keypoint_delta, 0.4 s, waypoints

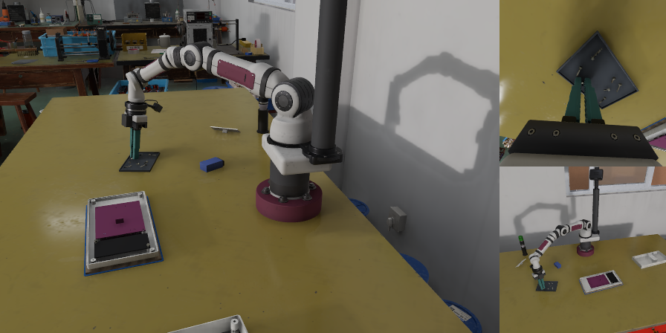R -376 527 1272, -12 99 -10, 66 0 -75, 6. Camera 1303, 0 41 91, 100 0 0

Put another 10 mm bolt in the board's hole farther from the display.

R502476488523502510515502519
